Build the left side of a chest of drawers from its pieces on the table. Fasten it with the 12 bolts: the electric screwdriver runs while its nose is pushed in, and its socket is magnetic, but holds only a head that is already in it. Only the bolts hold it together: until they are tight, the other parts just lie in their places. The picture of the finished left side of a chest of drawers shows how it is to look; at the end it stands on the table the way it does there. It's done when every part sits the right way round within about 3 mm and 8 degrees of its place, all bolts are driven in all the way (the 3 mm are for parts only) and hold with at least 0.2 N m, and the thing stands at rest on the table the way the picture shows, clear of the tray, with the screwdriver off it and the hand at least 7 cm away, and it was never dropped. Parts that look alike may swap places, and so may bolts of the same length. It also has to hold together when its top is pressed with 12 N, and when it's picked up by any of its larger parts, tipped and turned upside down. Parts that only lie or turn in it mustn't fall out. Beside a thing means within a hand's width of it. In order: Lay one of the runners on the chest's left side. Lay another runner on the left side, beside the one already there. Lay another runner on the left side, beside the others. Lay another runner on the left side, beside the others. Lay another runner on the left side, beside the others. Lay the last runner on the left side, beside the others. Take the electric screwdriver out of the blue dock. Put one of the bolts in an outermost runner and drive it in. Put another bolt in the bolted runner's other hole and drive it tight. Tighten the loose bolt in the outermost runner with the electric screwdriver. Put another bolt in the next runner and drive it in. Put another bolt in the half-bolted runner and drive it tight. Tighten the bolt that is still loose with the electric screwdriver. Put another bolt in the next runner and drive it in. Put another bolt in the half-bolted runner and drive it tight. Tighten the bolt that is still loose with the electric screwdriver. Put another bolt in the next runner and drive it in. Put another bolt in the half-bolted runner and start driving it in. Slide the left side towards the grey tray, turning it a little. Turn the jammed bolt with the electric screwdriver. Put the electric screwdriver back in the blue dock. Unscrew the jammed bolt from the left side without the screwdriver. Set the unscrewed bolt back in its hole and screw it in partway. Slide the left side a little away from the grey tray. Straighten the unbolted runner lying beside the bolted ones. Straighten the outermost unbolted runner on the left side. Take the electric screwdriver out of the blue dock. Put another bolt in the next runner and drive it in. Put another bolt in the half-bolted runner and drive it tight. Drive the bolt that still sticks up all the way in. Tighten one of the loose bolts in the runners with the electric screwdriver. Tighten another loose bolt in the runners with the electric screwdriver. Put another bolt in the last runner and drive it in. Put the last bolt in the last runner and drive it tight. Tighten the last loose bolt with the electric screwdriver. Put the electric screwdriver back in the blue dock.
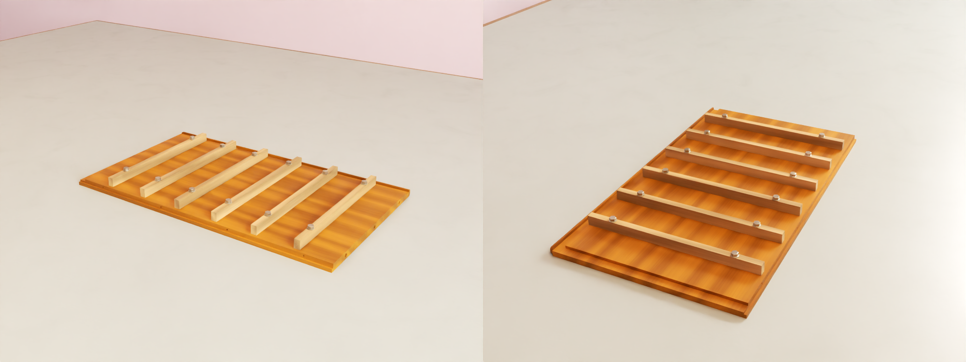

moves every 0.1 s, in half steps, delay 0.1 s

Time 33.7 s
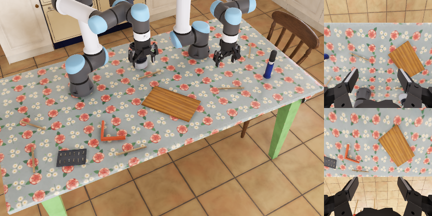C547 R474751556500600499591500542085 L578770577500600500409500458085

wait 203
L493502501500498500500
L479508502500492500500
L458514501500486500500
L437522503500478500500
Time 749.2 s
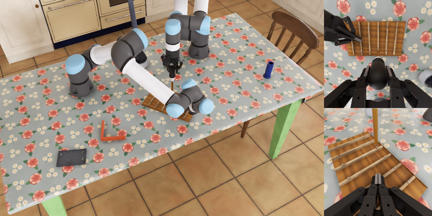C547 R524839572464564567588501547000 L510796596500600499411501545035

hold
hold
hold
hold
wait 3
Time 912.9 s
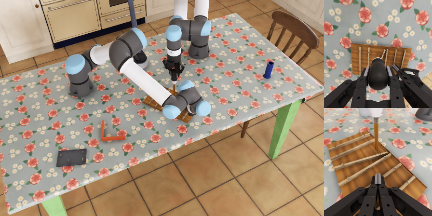C547 R525838571470565570592500539000 L513802596503600503589499455035

hold
hold
hold
hold
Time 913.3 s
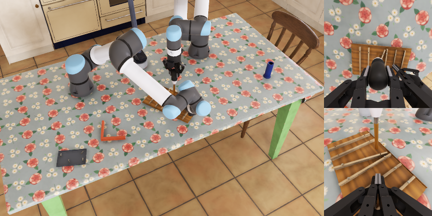C547 R525838571470565570592500539000 L513802596503600503589499455035

hold
hold
hold
hold
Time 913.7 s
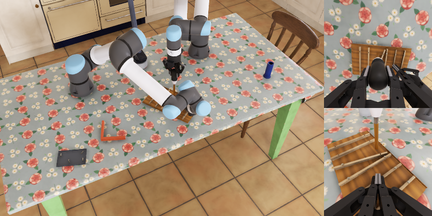C547 R525838571470565570592500539000 L513802596503600503589499455035

hold
hold
hold
hold
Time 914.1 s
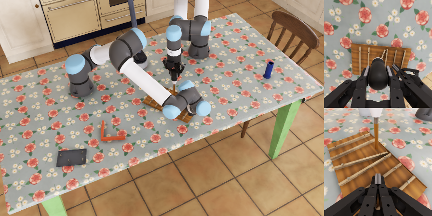C547 R525838571470565570592500539000 L513802596503600503589499455035

hold
hold
hold
hold
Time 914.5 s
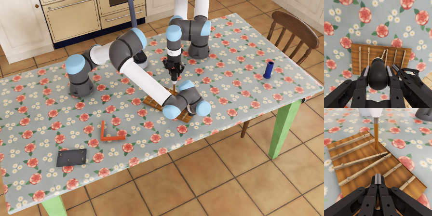C547 R525838571470565570592500539000 L513802596503600503589499455035

hold
hold
hold
hold
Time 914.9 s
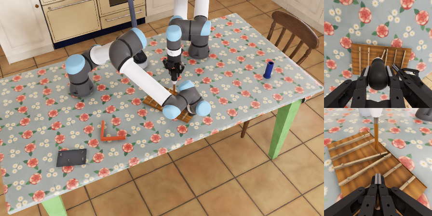C547 R525838571470565570592500539000 L513802596503600503589499455035

hold
hold
hold
hold
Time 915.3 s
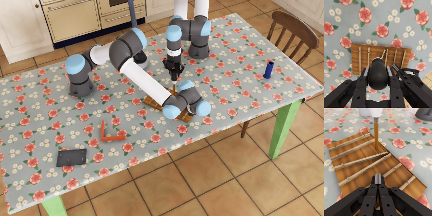C547 R525838571470565570592500539000 L513802596503600503589499455035

hold
hold
hold
hold
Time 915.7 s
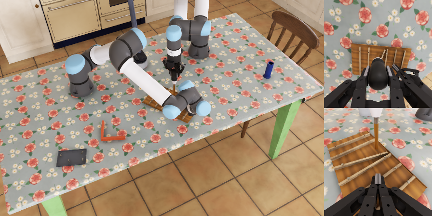C547 R525838571470565570592500539000 L513802596503600503589499455035

hold
hold
hold
hold
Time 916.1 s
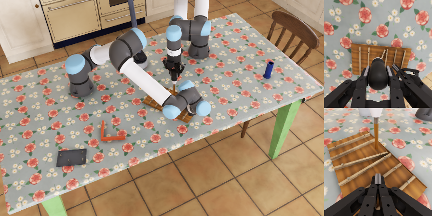C547 R525838571470565570592500539000 L513802596503600503589499455035

hold
L500500500502502501500
L500500500502512501500
L500500500502524501500
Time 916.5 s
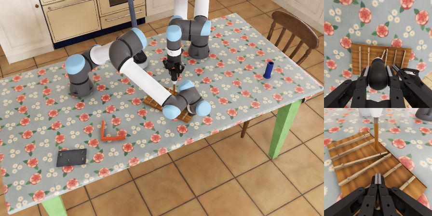C547 R525838571470565570592500539000 L513802596503600504589499454035

L500500500502538501500
L500500500502552501500
L499500502500566500500
L499500502500578500500
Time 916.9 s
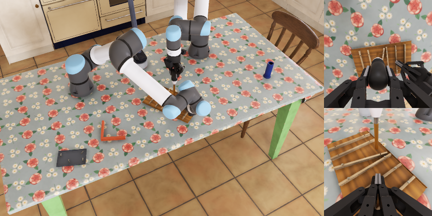C547 R525838571470565570592500539000 L513802596504600503572499431035

L500500500502594501500
L501502498502608501500
L500502500502612501500
L500502500500614500500
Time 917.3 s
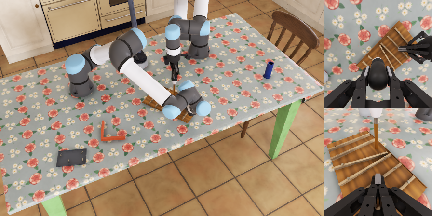C547 R525838571470565570592500539000 L513802596505600500511499401035

L500502500500616500500
L500502500502614501500
L500502500500612500500
L500502500500610500500
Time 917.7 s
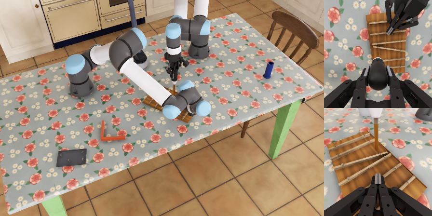C547 R525838571470565570592500539000 L513802596503600496430499428035

L500500500500602500500
L498500499500586500500
L498500499500572500500
L498500499500558500500
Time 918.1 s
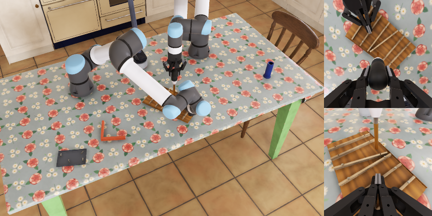C547 R525838571470565570592500539000 L513802596500600495400500496035

L500500500500544500500
L500500500500532500500
L501500498499516502500
hold
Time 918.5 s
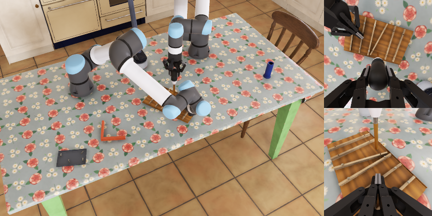C547 R525838571470565570592500539000 L513802596498600495405500531035

L500500500500500500500
hold
hold
hold
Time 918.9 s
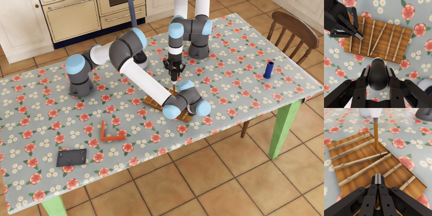C547 R525838571470565570592500539000 L513802596498600495406500533035

hold
hold
hold
hold
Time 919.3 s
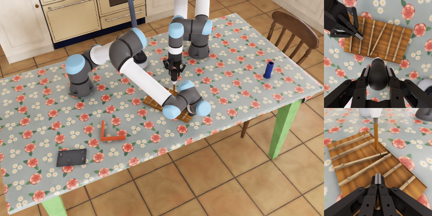C547 R525838571470564570592500539000 L513802596498600495405500533035

hold
hold
hold
hold
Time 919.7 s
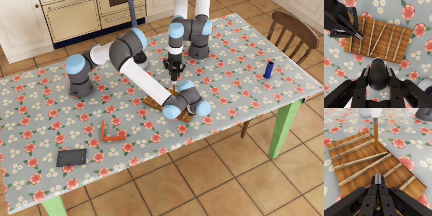C547 R525838571470565570592500539000 L513802596498600495405500533035

hold
hold
hold
hold
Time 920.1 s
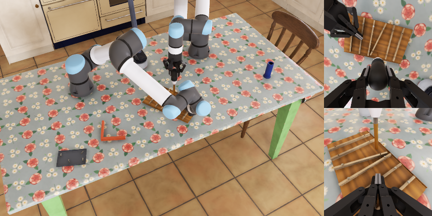C547 R525838571470565570592500539000 L513802596498600495405500533035

hold
hold
hold
hold
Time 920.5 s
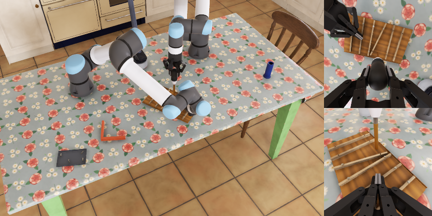C547 R525838571470565570592500539000 L513802596498600495406500533035

hold
hold
hold
hold
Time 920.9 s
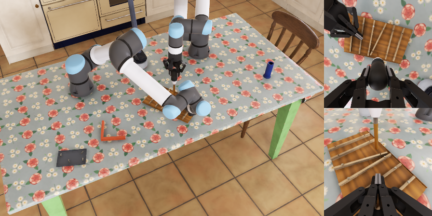C547 R525838571470565570592500539000 L513802596498600495406500533035

hold
hold
hold
hold
